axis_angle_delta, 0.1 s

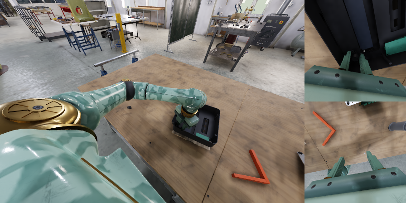R 421 -360 220, -1 1 -100, 0 -100 -1, 67. L 474 140 54, -3 4 -100, -32 -95 -3, 27. Base. Head 43 46. Camera 155 55 543, 51 48 -72, 68 -73 0

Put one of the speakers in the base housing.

left position: 0.0 0.1 -0.3; rotation: -0.28 -0.96 0.08 0.1; gripper: 0.0
base: 0.0 0.0 0.0
